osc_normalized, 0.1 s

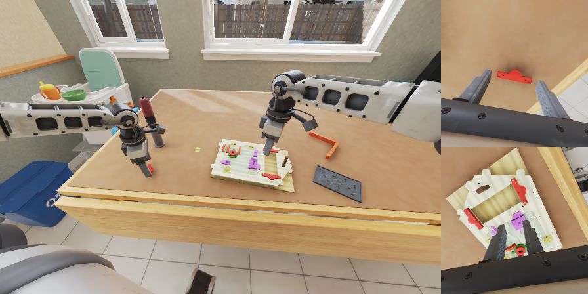R 520 -2 127, 0 1 -100, -98 18 0, 29. L 372 409 40, 0 0 -100, -77 -64 0, 77. Base. Head 20 42. Camera 119 28 463, 70 25 -67, 34 -94 0

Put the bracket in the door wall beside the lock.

[0.000, 0.000, 0.000, 0.000, 0.000, 0.000, 0.48, -0.003, 0.002, -0.035, 0.013, 0.006, -0.013, -0.40, 0.000, 0.000, 0.000, 0.000, 0.000]
